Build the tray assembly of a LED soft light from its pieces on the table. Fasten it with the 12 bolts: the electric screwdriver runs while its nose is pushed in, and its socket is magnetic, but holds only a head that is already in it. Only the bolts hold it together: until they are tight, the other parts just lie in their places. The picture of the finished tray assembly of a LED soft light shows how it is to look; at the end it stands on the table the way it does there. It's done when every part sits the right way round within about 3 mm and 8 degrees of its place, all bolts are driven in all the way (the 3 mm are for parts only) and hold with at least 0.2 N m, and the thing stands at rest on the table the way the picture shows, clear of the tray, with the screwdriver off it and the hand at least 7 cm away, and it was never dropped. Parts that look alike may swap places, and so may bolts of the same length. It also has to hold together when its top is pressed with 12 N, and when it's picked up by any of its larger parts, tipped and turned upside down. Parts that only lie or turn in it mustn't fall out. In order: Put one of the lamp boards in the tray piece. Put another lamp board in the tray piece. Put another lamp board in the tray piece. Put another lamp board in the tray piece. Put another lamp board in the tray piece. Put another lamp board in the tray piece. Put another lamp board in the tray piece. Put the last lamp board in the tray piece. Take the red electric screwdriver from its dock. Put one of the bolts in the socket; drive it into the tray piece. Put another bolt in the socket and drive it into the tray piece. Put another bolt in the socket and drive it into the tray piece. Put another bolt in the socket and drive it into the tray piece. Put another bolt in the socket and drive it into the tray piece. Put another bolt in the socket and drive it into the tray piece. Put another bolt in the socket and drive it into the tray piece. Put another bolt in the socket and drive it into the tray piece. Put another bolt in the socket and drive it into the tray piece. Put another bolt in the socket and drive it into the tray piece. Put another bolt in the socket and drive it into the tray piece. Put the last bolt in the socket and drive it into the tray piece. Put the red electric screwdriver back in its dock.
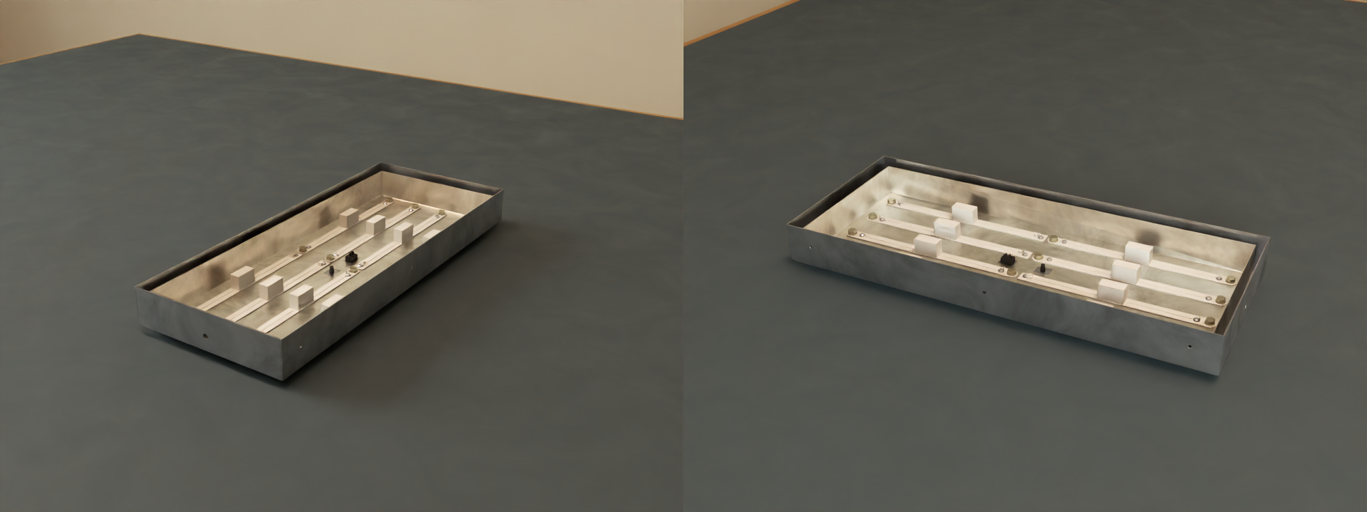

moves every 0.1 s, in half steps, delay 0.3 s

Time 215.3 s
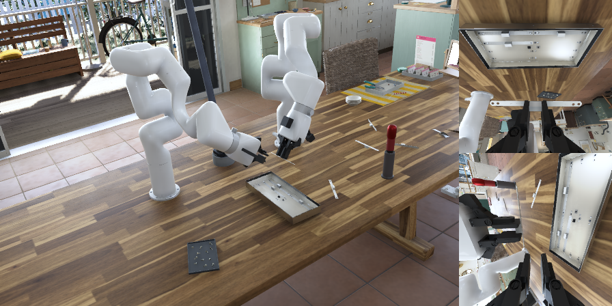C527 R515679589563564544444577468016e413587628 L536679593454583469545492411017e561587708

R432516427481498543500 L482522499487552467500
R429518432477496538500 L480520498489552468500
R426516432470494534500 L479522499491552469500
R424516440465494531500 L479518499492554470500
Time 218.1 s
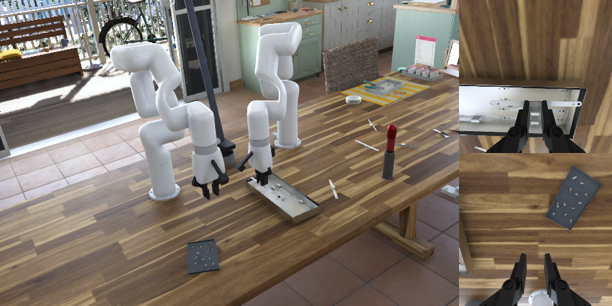C527 R471688550500600500416500445027e415588632 L517712600502600499450502587017e542593684

hold
hold
hold
hold
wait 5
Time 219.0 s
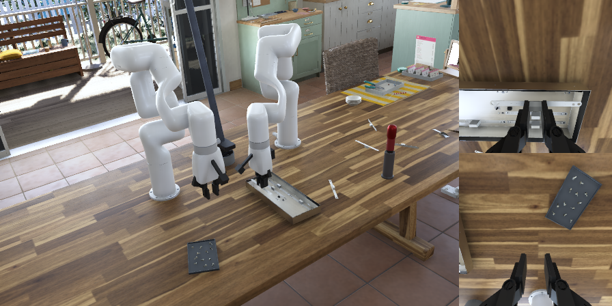C527 R471688550500600500416500445027e415588632 L517713600502600499451502587017e542593684

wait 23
L500502500
L500506500
L502512501
L502522501
L501530503
L501530503
L500526500
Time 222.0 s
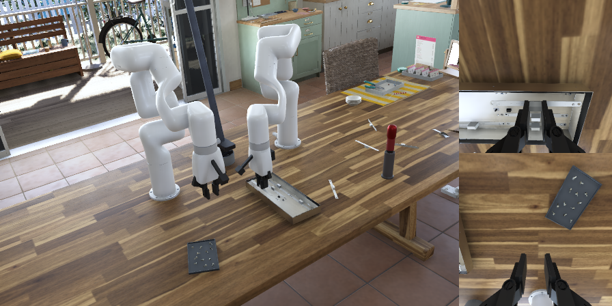C527 R471688550500600500416500445027e415588632 L517715600502600499451502587017e541593683

L500518500
L499512502500502500500
L500508500
L500506500
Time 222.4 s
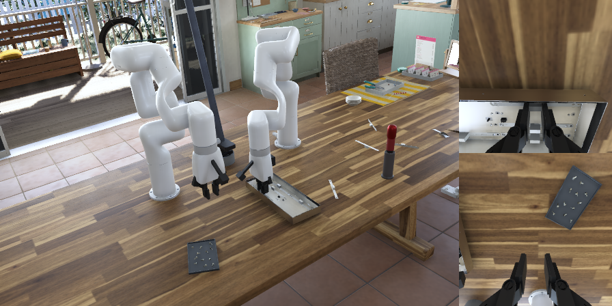C527 R471688550500600500416500445027e415588632 L517721601502600499451501587017e539595679

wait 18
L500504500500500500514
L500504500500500500507
hold
hold
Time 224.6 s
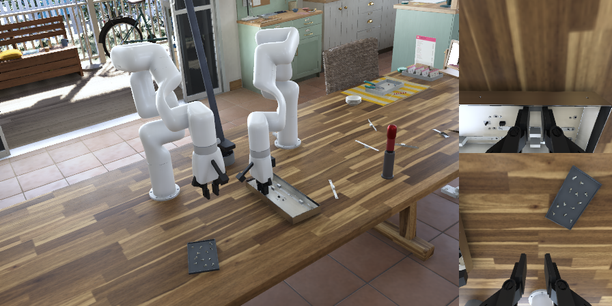C527 R471688550500600500416500445027e415588632 L517722601502600499451501587017e539595679

L499496502
L498486503
L499470502
L503456499
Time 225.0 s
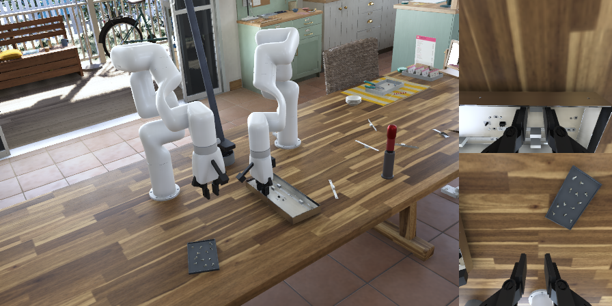C527 R471688550500600500416500445027e415588632 L517722601502600499451501587024e539595679

L503456499
L498466499
L498480499
L501490498
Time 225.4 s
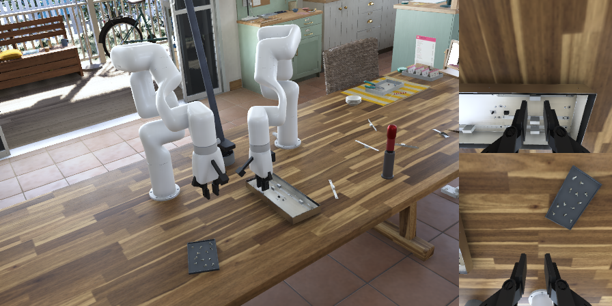C527 R471688550500600500416500445027e415588632 L517714601502600499451502587024e542593683

hold
hold
hold
hold
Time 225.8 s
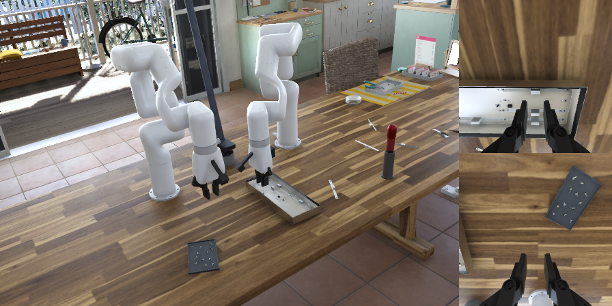C527 R471688550500600500416500445027e415588632 L517712601502600499451501587024e543592685

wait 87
L500500500500500500503
L504500500
L512498500500502500500
L530496497502506501500
L547496491503512502500
L570496484507518504500
L585492479510524506500
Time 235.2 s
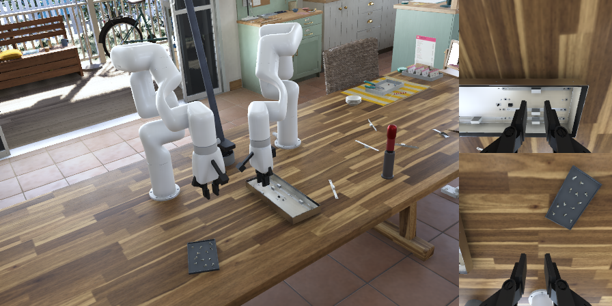C527 R471688550500600500416500445027e415588632 L519711601502600499452501588027e544592685

L599490475512526507500
L599488478509526508500e512506479
L602488486506524506500
L598490496502522504500
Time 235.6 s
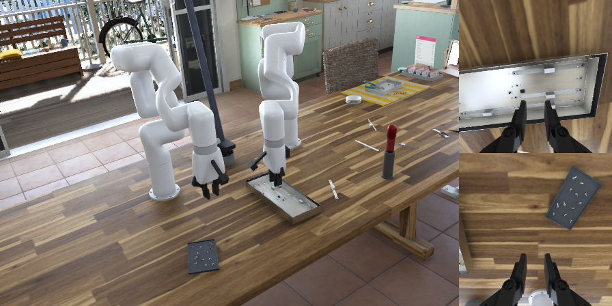C527 R471688550500600500416500445027e415588632 L535710597499600505466495594027e547592682

L597494509499520502500
L599494518494518499500
L599494525490514497500
L595496529489514496500
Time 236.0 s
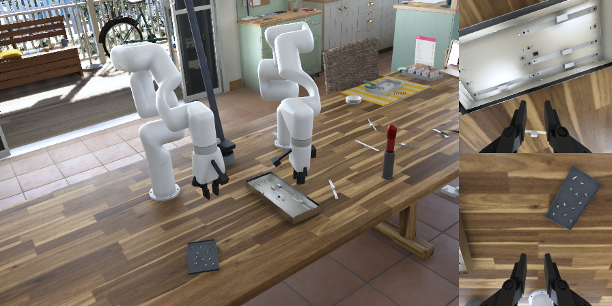C527 R471688550500600500416500445027e415588632 L557708595496599509484490598027e551592681

L588500528490512497500
L575508519493512496500
L551516512497510498500
L534520506498506499500
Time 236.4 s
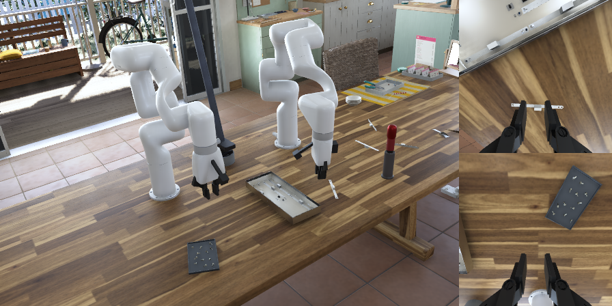C527 R471688550500600500416500445027e415588632 L578707601499600502495498600027e556590687

L520520502
L507514500
L503508499
hold
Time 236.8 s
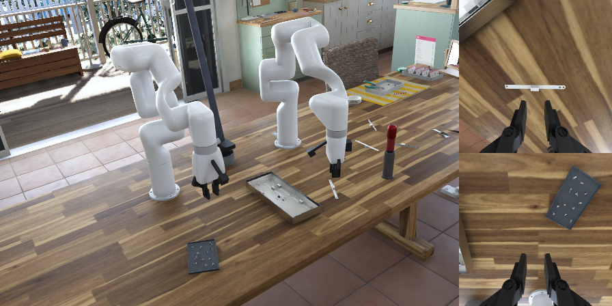C527 R471688550500600500416500445027e415588632 L588710603500600500501500600027e558591685

hold
hold
hold
hold
